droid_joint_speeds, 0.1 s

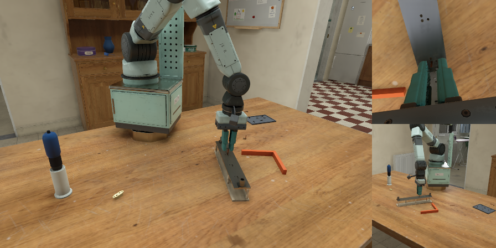R joints -46 51 26 112 -50 29 -88, 189 368 83, 3 -2 -100, 30 -95 3, 14. Camera 911 387 472, -89 -21 -40, -24 97 2

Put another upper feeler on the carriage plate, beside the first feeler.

[-0.02, 0.04, -0.04, -0.02, -0.03, -0.04, 0.03, 1.00]
